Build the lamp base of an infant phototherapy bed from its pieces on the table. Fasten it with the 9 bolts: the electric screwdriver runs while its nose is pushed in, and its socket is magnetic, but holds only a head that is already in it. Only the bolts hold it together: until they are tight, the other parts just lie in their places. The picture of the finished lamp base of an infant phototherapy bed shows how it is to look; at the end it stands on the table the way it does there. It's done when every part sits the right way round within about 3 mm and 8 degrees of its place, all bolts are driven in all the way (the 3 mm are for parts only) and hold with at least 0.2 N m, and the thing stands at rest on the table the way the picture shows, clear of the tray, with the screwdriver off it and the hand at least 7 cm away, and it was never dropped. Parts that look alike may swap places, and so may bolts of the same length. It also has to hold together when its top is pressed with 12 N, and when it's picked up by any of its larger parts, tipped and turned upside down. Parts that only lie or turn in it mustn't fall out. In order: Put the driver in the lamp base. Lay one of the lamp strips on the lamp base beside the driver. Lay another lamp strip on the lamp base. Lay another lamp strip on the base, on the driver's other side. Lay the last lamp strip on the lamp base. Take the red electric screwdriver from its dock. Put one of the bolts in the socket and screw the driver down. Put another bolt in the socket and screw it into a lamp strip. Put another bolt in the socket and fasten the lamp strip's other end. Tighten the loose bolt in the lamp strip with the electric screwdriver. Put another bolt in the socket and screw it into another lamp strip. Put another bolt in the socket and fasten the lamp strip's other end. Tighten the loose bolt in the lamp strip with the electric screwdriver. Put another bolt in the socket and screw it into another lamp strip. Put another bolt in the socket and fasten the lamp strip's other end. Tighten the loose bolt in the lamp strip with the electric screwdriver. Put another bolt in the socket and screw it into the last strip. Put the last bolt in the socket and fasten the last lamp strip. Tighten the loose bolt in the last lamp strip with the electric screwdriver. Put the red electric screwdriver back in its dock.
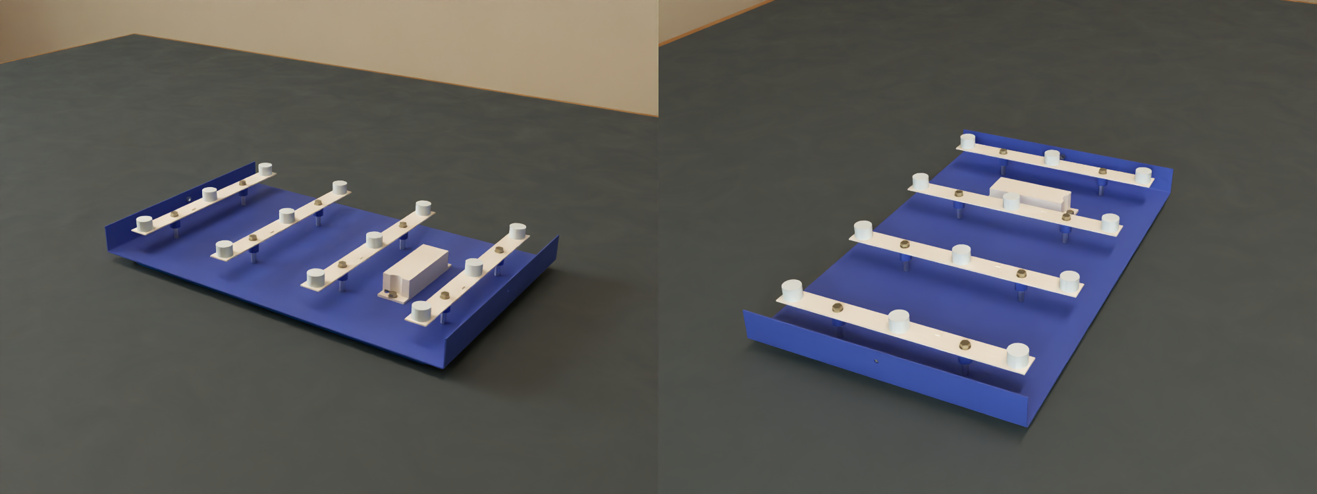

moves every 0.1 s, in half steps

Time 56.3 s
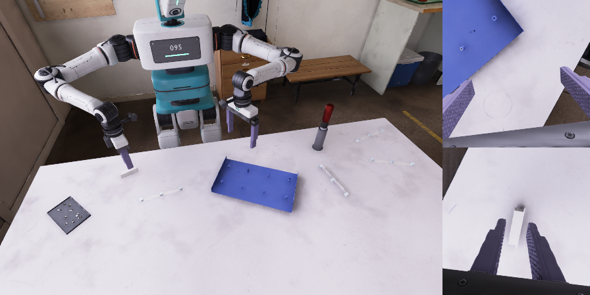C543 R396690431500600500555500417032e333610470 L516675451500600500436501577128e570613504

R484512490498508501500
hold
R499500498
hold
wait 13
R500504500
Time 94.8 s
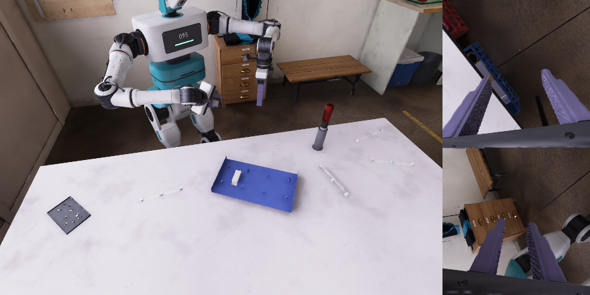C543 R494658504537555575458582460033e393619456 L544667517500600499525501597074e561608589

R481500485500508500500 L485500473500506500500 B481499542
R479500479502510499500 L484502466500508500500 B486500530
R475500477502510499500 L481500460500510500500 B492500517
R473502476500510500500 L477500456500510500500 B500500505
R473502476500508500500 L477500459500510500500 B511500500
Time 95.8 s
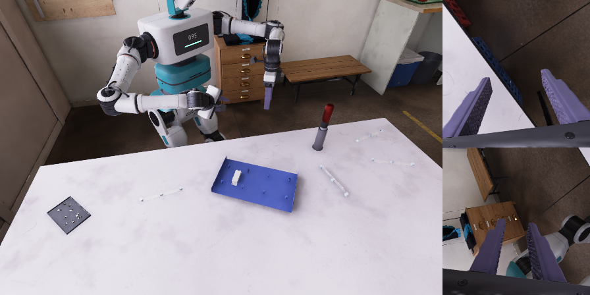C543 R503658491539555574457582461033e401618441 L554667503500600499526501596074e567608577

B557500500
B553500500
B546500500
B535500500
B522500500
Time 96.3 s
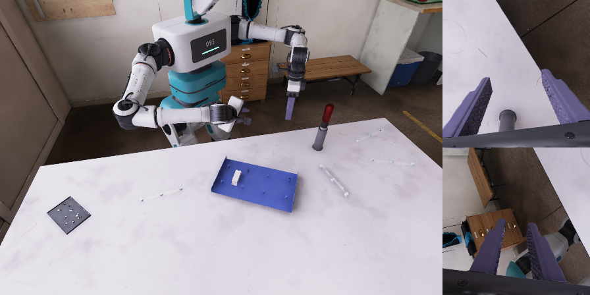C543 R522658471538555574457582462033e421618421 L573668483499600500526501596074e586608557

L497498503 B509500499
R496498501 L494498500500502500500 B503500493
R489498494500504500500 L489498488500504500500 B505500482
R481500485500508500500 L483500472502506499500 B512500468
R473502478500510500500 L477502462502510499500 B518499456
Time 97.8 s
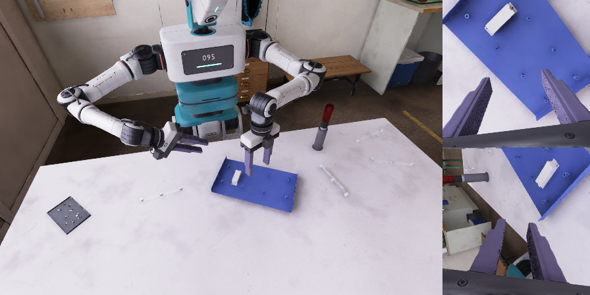C543 R479658421576555535443582495033e366616441 L526667400500600500580500560074e578608454

R525500502500492500500 L532500515500492500500 B511500470
R531500502500492500500 L539500517500490500500 B507500483
R537498500498490501500 L546500519500490500500
R534500499498490501500 L541500517500490500500
R524500503500494500500e523496477 L529500515500492500500
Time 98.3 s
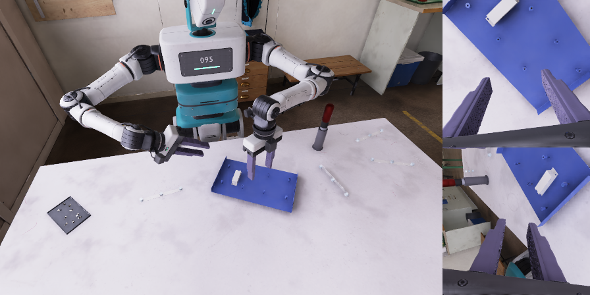C543 R482658418575555537443582493033e370618437 L530668398500600500578501562074e584608450

R513500502500496500500 L515500508
hold
hold
L500500500
hold
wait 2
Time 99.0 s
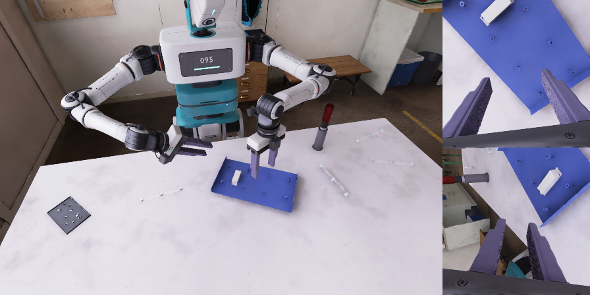C543 R484658418574555539443582492033e372618435 L532668399500600500577500563074e585608451

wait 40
B501500500
B509500501
R502500499 L503500500 B518500502
B521500502
R502502499 L502502499 B513500501
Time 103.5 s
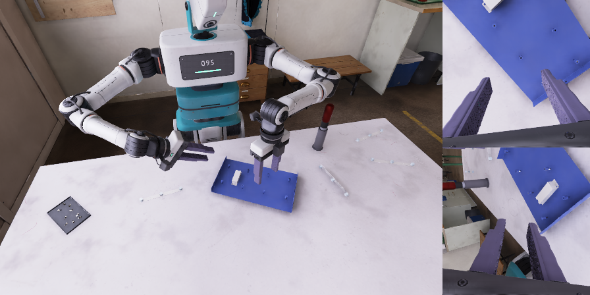C543 R486658411574555539443582492033e373618428 L534668392500600500577500564074e587608446

hold
hold
R498498501 L497498500
L497502497
hold
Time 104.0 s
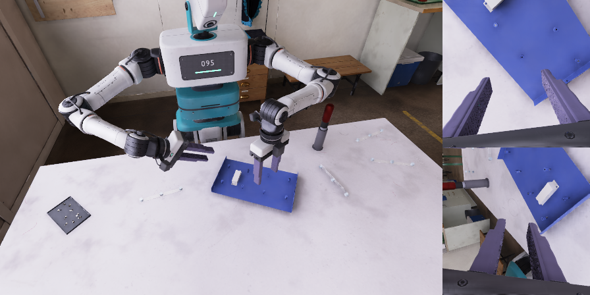C543 R485658411574555539443582492033e373618428 L534668392500600500577500564074e587608445

R500500500
hold
hold
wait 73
L503502500500500500481
L515506502500502500500
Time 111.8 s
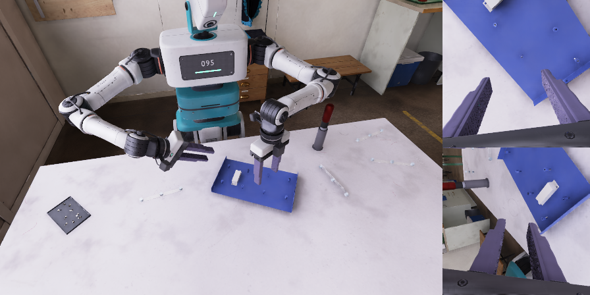C543 R485658411574555539443582492033e373618428 L534668392500600500577500564074e587609445

L534510502499504498462
L555516502496506498500
L574522502496510498460
L589528502496512498475
L598530502495512497500
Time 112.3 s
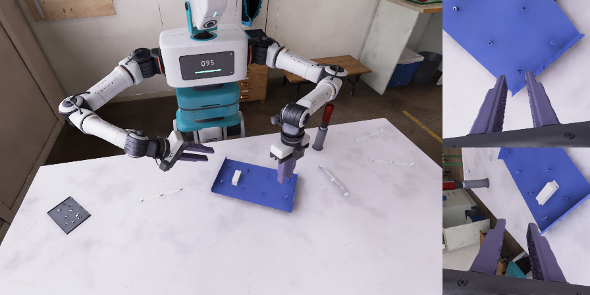C543 R485658411574555539443582492033e373618428 L554674393501600496582501557028e597610454

L598526500495512497500
L597524498495512497500
L596528501495510497500
L598530502495510497500
L599528504495512497500
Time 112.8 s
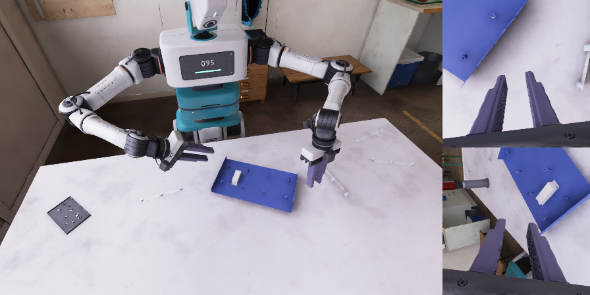C543 R485658411574555539443582492033e373618428 L578681394503600491588502548028e607612468

L600526503495512497500
L600528503493512495500
L598528502493512495500
L589526502495510497500
L575520501496508495500
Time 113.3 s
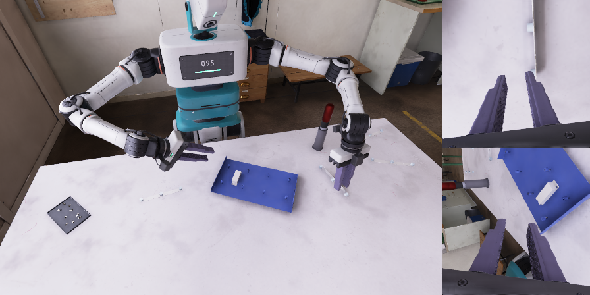C543 R485658411574555539443582492033e373618428 L606689395504599485593502538028e612613478

L552514499497506497500
L531510499499504498500
L513504499
L503500500
L500500500
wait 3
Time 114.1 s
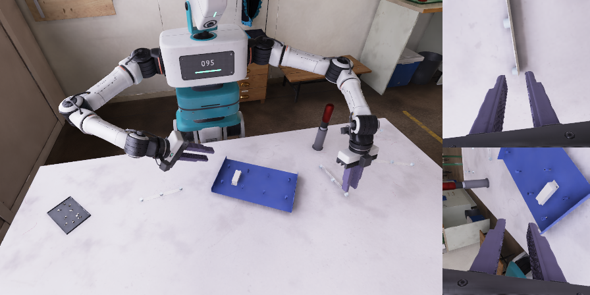C543 R485658411574555539443582492033e373618428 L614691395505599484594501535028e612614480

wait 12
L500502500
L500506500
L498514501
L498524501
L498530501
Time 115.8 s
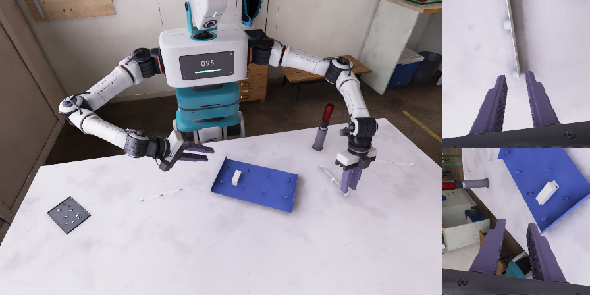C543 R485658411574555539443582492033e373618428 L613693395505599484594501535028e612615479

L500530500
L500524500
L500516500
L500510500
L499506498
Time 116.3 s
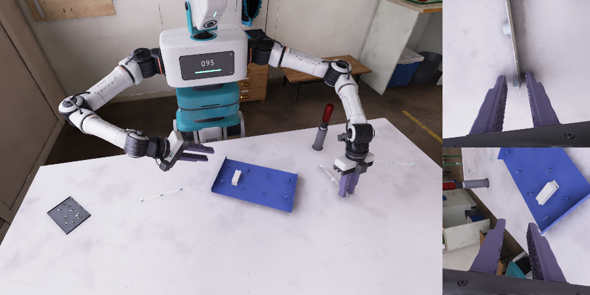C543 R485658411574555539443582492033e373618428 L613700395505599484594501535028e611617479

L499504498
L500502500
hold
L501500502500500500472
L500500500
hold
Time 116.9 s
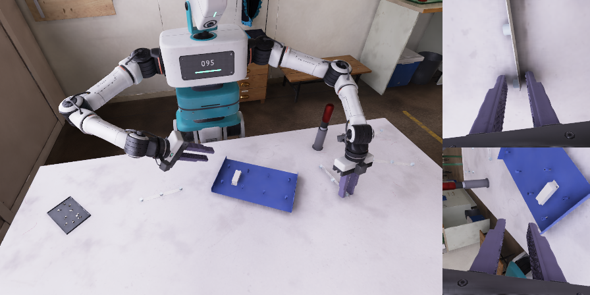C543 R485658411574555539443582492033e373618428 L613700395505599484594501535028e611617479

hold
hold
hold
hold
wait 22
R500500500500500500497
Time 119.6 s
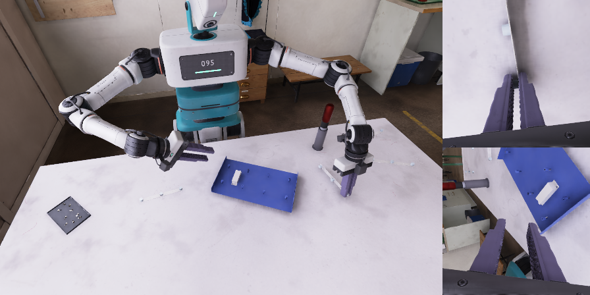C543 R485658411574555539443582492033e373618428 L613700395505599484594501535009e611617479

R503498497498500501500 L500494500
R507494496495500504506 L502484499
R516488494490502506500 L502468499
R525480492487502509500 L498452501
R530474489482502513500 L484442500498500504500
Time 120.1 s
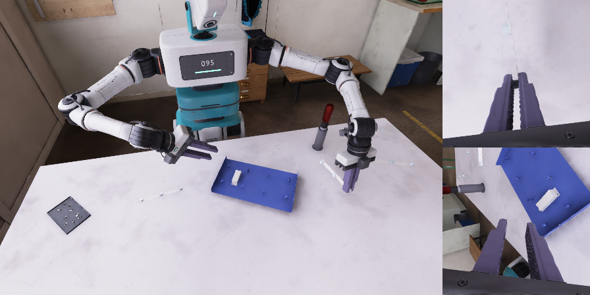C543 R490654409571562533438577486029e376614425 L613692395505599484594501535009e612615480

R534472487479502516500 L468442496495500510500
R532472485479502516500 L442448495492502515500
R532470485479502516500 L418456492490502522500e508486515
R532470485479500516500 L406462492488502526500
R534470484479500516500 L400462492487502527500
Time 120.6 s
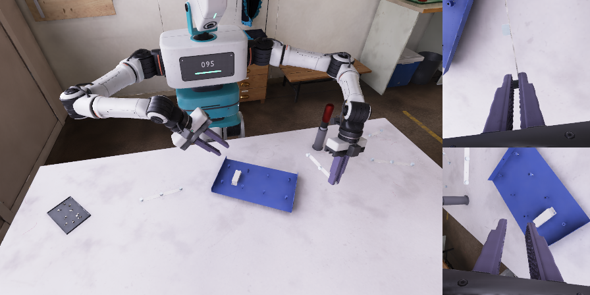C543 R499646405560578518427563472029e386603418 L592679393487596474592521532009e614611484

R531470484482502516500 L399462490485502529500
R529474488483502514500 L397462489487504530500
R523480490485500510500 L397464489487504530500
R515486492490500506500 L397464492487502530500
R506492495495500504500 L397466494487502530500
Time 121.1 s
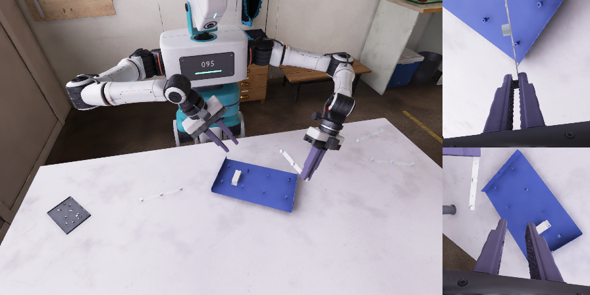C543 R505640402552585507421551465029e397593414 L564668390461584462583550526009e615612486

R503496497 L397464492485504529500e498502501
L399464490485504529500
L400464492487502530500
L400464492487502530500
L401458490487504530500
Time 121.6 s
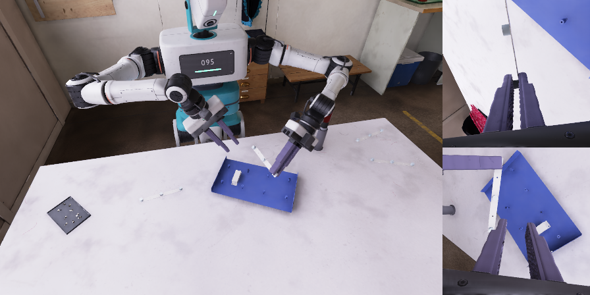C543 R506640402551585507421550465029e397592414 L536658387440564453566573515009e614615484

L407458494487504527500
L418462494488502523500
L436472497492502521500e493510482
L458482497493502514500
L477488498497502508500
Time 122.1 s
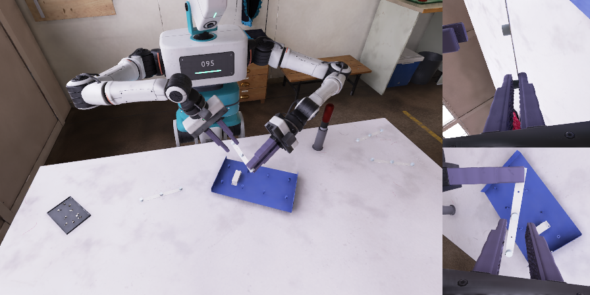C543 R505640402552585507421550465029e397592414 L518650385428548450552585507009e611619479

L492494499
hold
hold
hold
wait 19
R503506500
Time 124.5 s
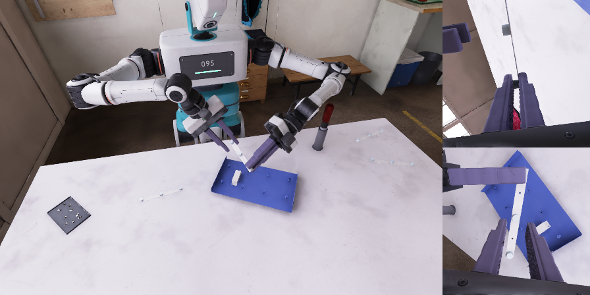C543 R506640402552585507421550465029e397592414 L517649385428547450551586507009e611619479

R507512502
R513520502501500502500
R518530503
R520534501501500502500
R518532503501500502500
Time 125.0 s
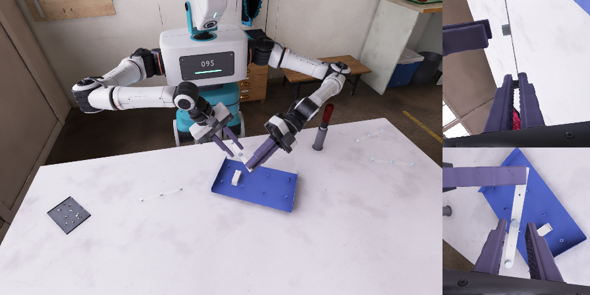C543 R510648403550586508420550465029e401595412 L517649385428548450551586507009e611619479

R515526502
R513518499
R508512501
R506508500
hold
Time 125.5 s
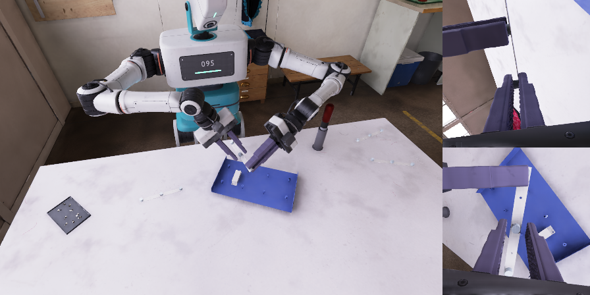C543 R512652403550586508420550465029e404597411 L517649385428547450551586507009e611619479

hold
R500498500500500500472
hold
R500500500
hold
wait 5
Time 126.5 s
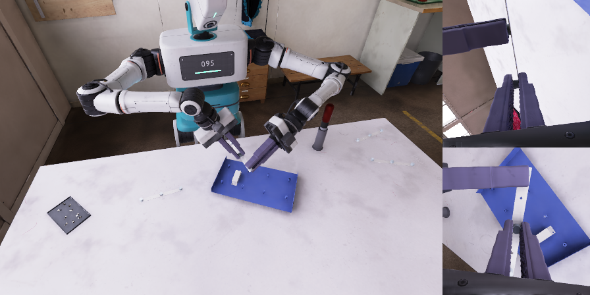C543 R512651403550586508421550465012e404597411 L517649385428547450551586507009e611619479

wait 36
L500500500500500500519
hold
hold
hold
L503498503
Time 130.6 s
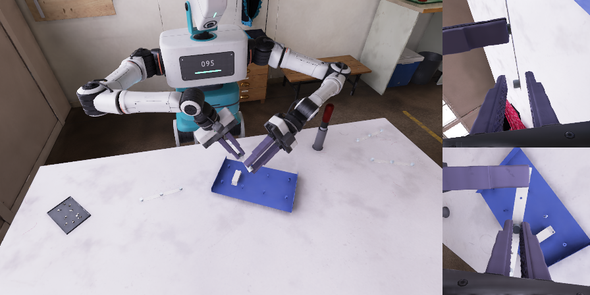C543 R512652403550586508420550465012e404597411 L517649385428547450551586507028e611619479

L509492508
L523486514
L537482524502498499500
R501504502501502502500 L553484531506496498500
R503512503502506506500 L571492533510494496500
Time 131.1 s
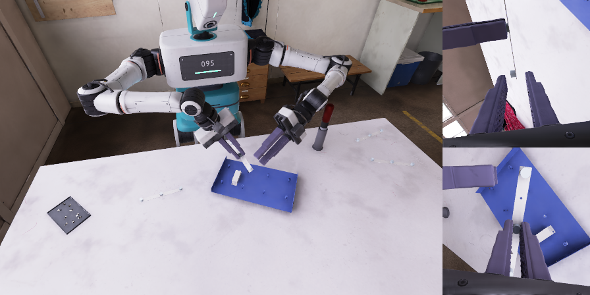C543 R513652403549587508420549467012e405597411 L528645391430550449552585511028e615616487

R505522506505512512500 L584506533516490494500
R509532511506518516500 L594520529521486490500
R509542513507522520500e546482495 L597528526523484490500
R509546513507526523500 L598532524526484490500
R510548515507526523500 L600532524525484489500
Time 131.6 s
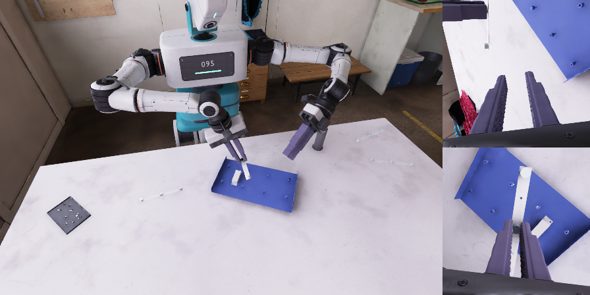C543 R515663407534594506407535487012e415594410 L554652399441566453556575535028e618610502

R510548515504526523500 L602532525525484489500
R510548515504528523500 L600534527526482488500
R509548513504528523500 L597534526526482488500
R508548515501528523500 L599534525524482487500
R508546515500528521500 L599536522521480487500e501486513
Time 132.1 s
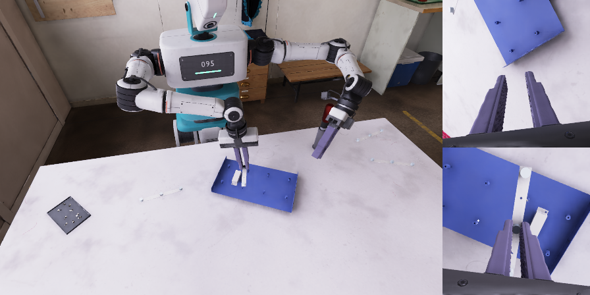C543 R517677411513599502402513514012e433594411 L582661407457581461554558561028e618607508

R509544513500528521500 L598536524519478486500
R508544515500524518500 L596536522518478484500
R506544513499518514500 L598534524518478484500
R505536509498512510500 L599530525518476484500
R502526506500508506500 L599530528519476486500
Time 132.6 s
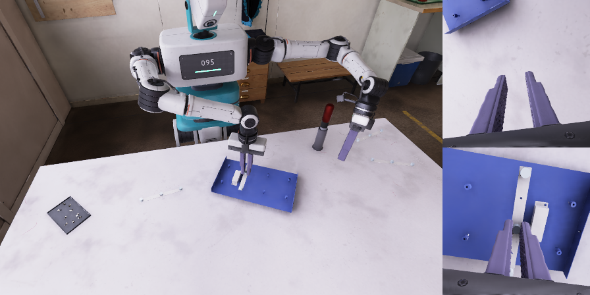C543 R519688414499600500405499532012e447597414 L610671414476592469545538581028e618605509

R501518502 L599528528519478486500
R502512499 L599526525518478484500
L599526525514476483500
L599528528513476481500
L599528528513476481500
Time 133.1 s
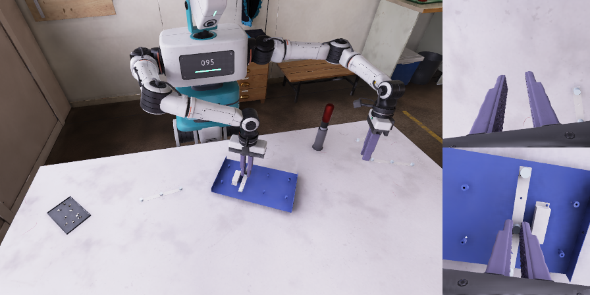C543 R519690414499600500406499533012e448599414 L635678422494598480531521593028e618607507

L596528525511476482500
L597528526510476481500
L599526528510476481500
L600526527510476481500
L598526524510476481500e495510464
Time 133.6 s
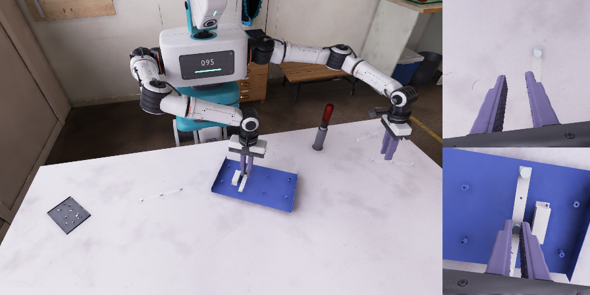C543 R519690414499600500405499533012e448599414 L665686431515599493508506599028e617610501

L589522520510478481500
L573514516507482483500
L547514512504488489500
L528508508502494493500
L513504502
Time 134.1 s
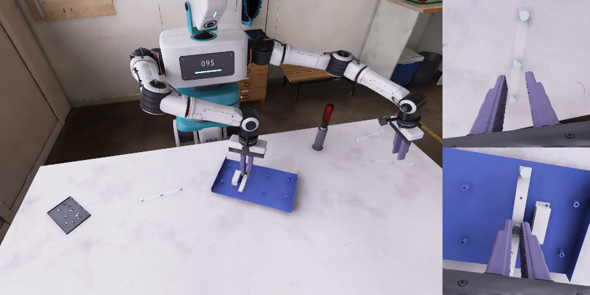C543 R519690414499600500405499533012e448599414 L680690435525597500496501600028e616613492

L503500497500500497500
hold
hold
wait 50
R497502500
R497506500
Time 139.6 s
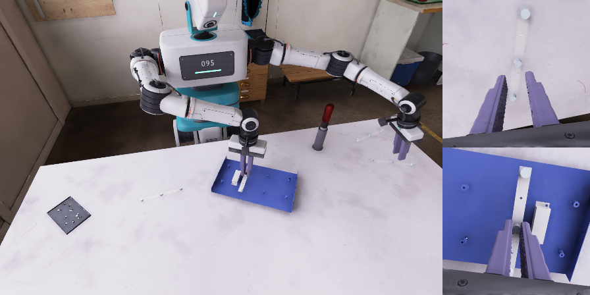C543 R519690414499600500405499533012e448599414 L680690434526597500496501600028e616613492

R500510500
R500512500
R500512500
R500510500
R500506500
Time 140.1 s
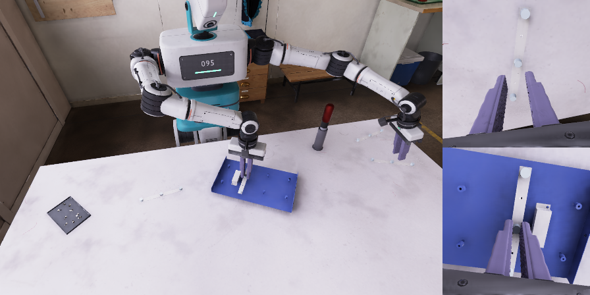C543 R519693414499600501405499533012e448601414 L680690434526597500496501600028e616613492

hold
R500502500
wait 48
R500502500500500500515
R500502500500500500514
hold
hold
hold
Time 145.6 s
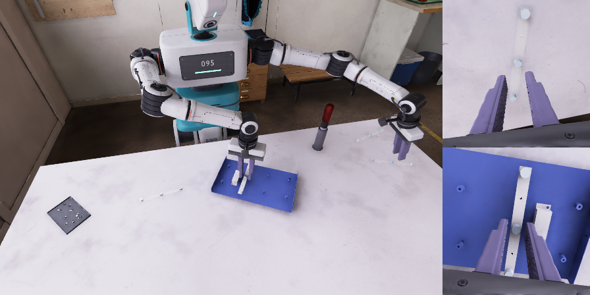C543 R519693414499600500405499533026e448601414 L680690434526597500496501600028e616613492

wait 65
R500498500 L498502501
R500490500 L500508503
R500478500 L501516504
R500466500 L500524503
R501460502 L500528503
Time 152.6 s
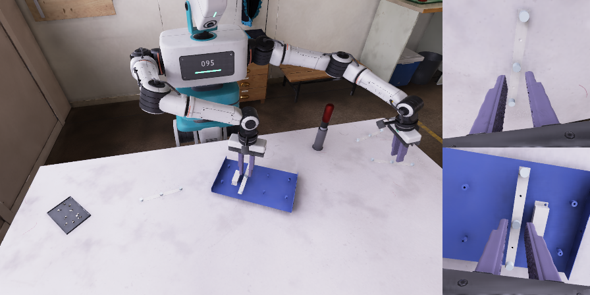C543 R519687414499600500405499533026e448598414 L680694435526597501496500600028e616614492

R501456502 L501526502
R500462500 L501524502
R499472498 L498518501
R499484498 L500512500
R500492500 L498508501
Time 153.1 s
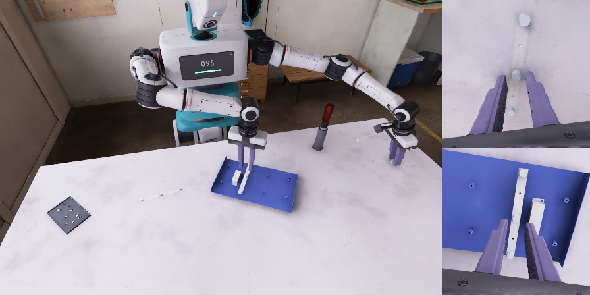C543 R519680414499600500405499533026e446593414 L680699435526597500496501600028e615616491

hold
hold
hold
L500500500500500500472
hold
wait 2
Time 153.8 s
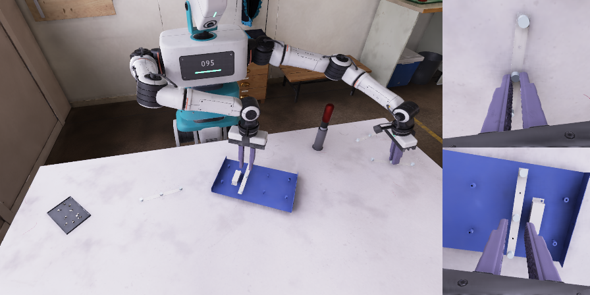C543 R519679414499600500405499533026e447593414 L679700435526597501496500600012e615616491

hold
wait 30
R497500500500498500500 L500496500
R489502499500492500500 L501486502
R476502497500486500500 L501470502
R465502493500478500500 L499454498
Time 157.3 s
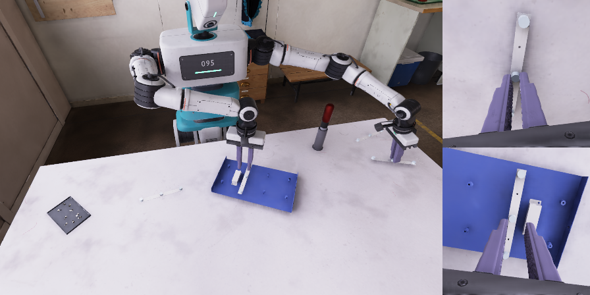C543 R516680414499600500404499527026e444593413 L680696436526597500496501600011e616615492

R455504491500472500505 L486448496500496500500
R450506491500468500500 L468452494501490502500
R448506492500464500500 L448462489500484503500
R448508492500464500500 L427478489498478504500
R448510492501464502497 L412490487498474504500
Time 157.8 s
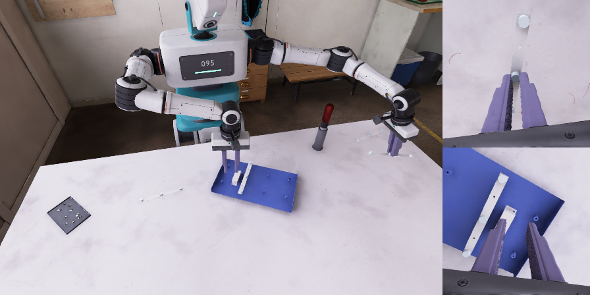C543 R503681411500600500400499496031e430593410 L668685433525597503484501599011e617610497

R447510494501464502500 L403496484500472503500
R447508494500466500500 L402498482500472506500
R449508494500466500507 L400500483500470506500
R449508494501464502500 L399502485500470506500
R448508492501464502500 L399504482498470504500
